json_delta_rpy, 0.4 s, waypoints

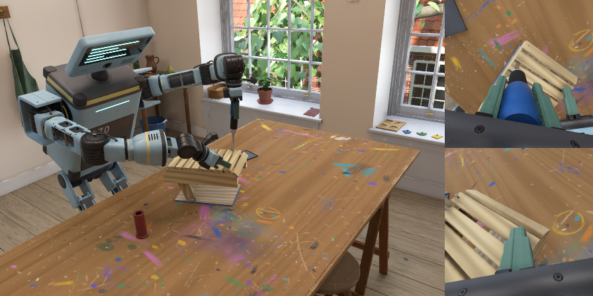R 653 134 187, 29 75 -60, 93 -36 0, 0. L 585 288 336, 0 0 -100, 71 -70 0, 36. Base. Camera 1536 -932 868, -59 70 -40, 78 63 -6

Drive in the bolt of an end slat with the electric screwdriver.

{"right": {"position": {"x": 0.6, "y": -0.3, "z": -2.7}, "rotation": {"roll": -0.5, "pitch": 0.2, "yaw": 0.0}}, "left": {"position": {"x": 1.2, "y": -2.3, "z": 20.0}, "rotation": {"roll": 0.8, "pitch": -0.7, "yaw": 0.0}, "grip": 0.24}, "base": {"forward": 0.1, "left": 0.0, "turn_left": 0.0}}
